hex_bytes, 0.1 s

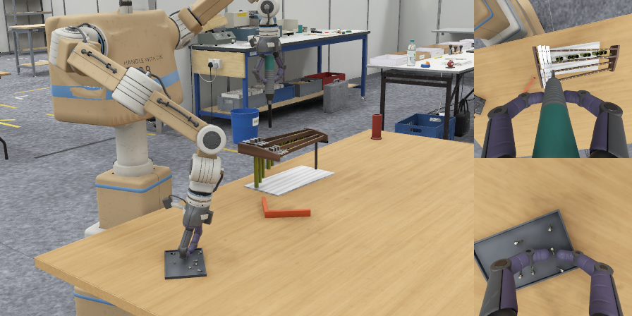R -138 639 1386, -22 97 6, 28 0 96, 9, tips 0 -13 129, 0 13 130. L 94 296 1904, 0 100 0, 76 0 65, 24, tips 0 22 130, 0 -19 130. Base. Camera 640, -1 27 96, 100 3 0

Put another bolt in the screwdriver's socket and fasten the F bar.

8057FC802800800800EEE8008257FF8007E8801800800800800800800EDE800800800800800800800800800
